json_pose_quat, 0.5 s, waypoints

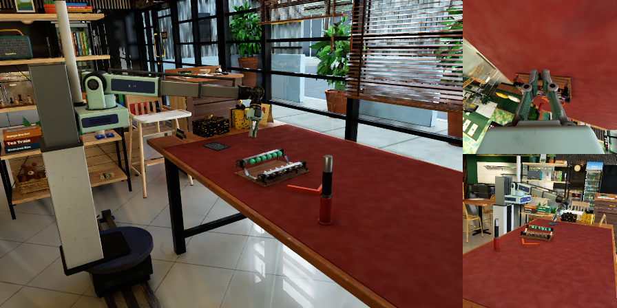R 709 -408 113, -37 -34 -86, 93 -20 -32, 8. Base. Camera -262 -1909 593, 46 83 -31, 87 -50 -4
{"arm": {"position": [0.709, -0.408, 0.113], "rotation": [0.007, 0.727, 0.634, -0.262], "gripper": 0.008}, "base": [0.000, 0.000, 0.000]}

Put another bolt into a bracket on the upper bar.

{"arm": {"position": [0.753, -0.518, 0.107], "rotation": [0.166, 0.801, 0.490, -0.300], "gripper": 0.000}}
